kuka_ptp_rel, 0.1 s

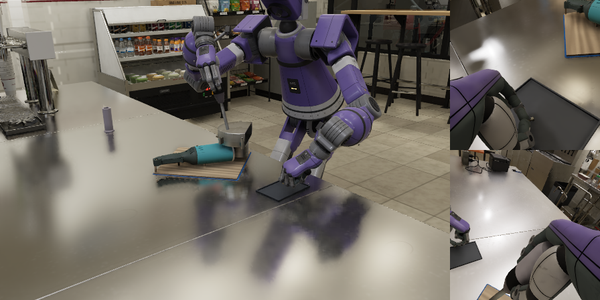R joints 92 14 -32 99 55 -99 29, 549 8 299, -11 23 -97, 86 50 2, 29, tips 15 22 124, 23 66 125, 6 67 126, -10 43 55. L joints 62 38 -14 67 73 -79 -34, 556 306 23, -21 -23 -95, -83 56 5, 0, tips 18 -39 106, 19 -51 108, 7 -45 63, -10 -43 56. Torso joints 389. Base. Camera 1578 892 572, -72 -60 -34, -63 77 -2

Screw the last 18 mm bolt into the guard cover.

R: PTP_REL {A1 -0.30, A2 -0.42, A3 0.25, A4 -2.12, A5 -0.41, A6 2.18, A7 4.80}
R: GRIP(14.3)
L: PTP_REL {A1 0.37, A2 -0.19, A3 0.56, A4 0.49, A5 0.30, A6 -0.63, A7 3.12}
L: GRIP(0.6)
